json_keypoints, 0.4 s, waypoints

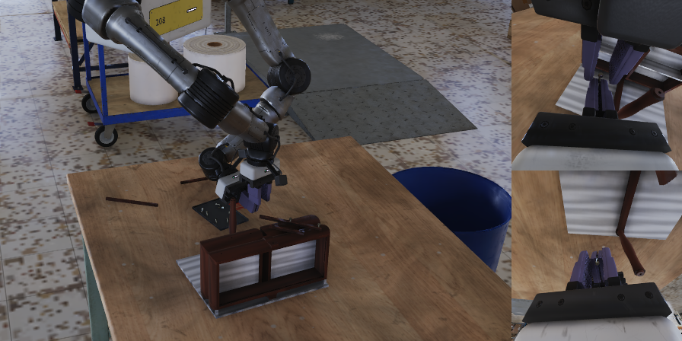R 348 -1 161, 0 0 -100, -26 -97 0, 20. L 326 6 126, 92 -24 -31, -25 -97 0, 2. Base. Camera 1321 -1507 1174, -49 74 -46, 83 56 2
{"right": {"points": [348.0, -0.7, 281.0, 353.3, 18.6, 161.0, 342.9, -20.1, 161.0]}, "left": {"points": [215.6, 34.7, 162.5, 323.3, -4.8, 125.7, 328.9, 16.5, 125.8]}, "base": [0.0, 0.0, 0.000]}

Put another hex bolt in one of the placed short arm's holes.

{"right": {"points": [348.0, -1.0, 281.0, 350.9, 9.5, 161.0, 345.2, -11.7, 161.0]}, "left": {"points": [215.6, 34.6, 162.5, 323.0, -5.9, 125.7, 329.2, 17.4, 125.8]}}
